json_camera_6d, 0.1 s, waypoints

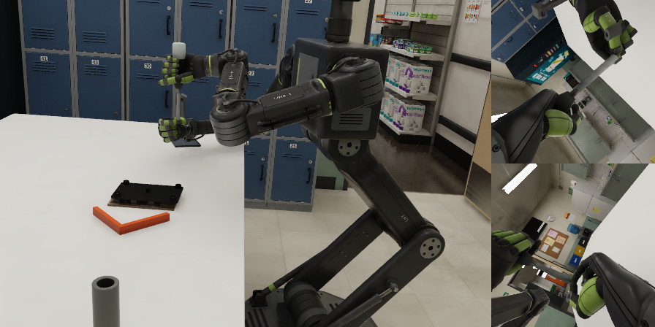R -194 -120 1412, 49 2 -87, -87 10 -49, 0, tips 18 41 105, 19 52 106, 7 45 64, -10 43 57, -22 42 52. L -243 -244 1335, -82 18 -55, 57 13 -81, 0, tips 35 -64 103, 20 -37 68, 6 -36 69, -9 -31 65, -21 -30 64. Base. Camera 507, 7 -95 -31
{"right": {"position": [-0.194, -0.120, 1.412], "rotation": [-0.077, -0.995, -0.065, -0.867, 0.099, -0.489], "gripper": 0.000, "thumb": [0.018, 0.041, 0.105], "index": [0.019, 0.052, 0.106], "middle": [0.007, 0.045, 0.064], "ring": [-0.010, 0.043, 0.057], "little": [-0.022, 0.042, 0.052]}, "left": {"position": [-0.243, -0.244, 1.335], "rotation": [0.076, 0.974, 0.214, 0.571, 0.133, -0.810], "gripper": 0.000, "thumb": [0.035, -0.064, 0.103], "index": [0.020, -0.037, 0.068], "middle": [0.006, -0.036, 0.069], "ring": [-0.009, -0.031, 0.065], "little": [-0.021, -0.030, 0.064]}, "base": [0.000, 0.000, 0.000]}

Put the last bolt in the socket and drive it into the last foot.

{"right": {"position": [-0.194, -0.120, 1.412], "rotation": [-0.076, -0.995, -0.071, -0.867, 0.101, -0.488], "gripper": 0.000, "thumb": [0.018, 0.043, 0.105], "index": [0.020, 0.050, 0.105], "middle": [0.007, 0.045, 0.065], "ring": [-0.010, 0.042, 0.058], "little": [-0.021, 0.041, 0.052]}, "left": {"position": [-0.243, -0.244, 1.335], "rotation": [0.083, 0.972, 0.222, 0.579, 0.134, -0.804], "gripper": 0.000, "thumb": [0.035, -0.064, 0.102], "index": [0.021, -0.044, 0.058], "middle": [0.006, -0.045, 0.057], "ring": [-0.011, -0.042, 0.051], "little": [-0.021, -0.041, 0.049]}, "base": [0.000, 0.000, 0.001]}
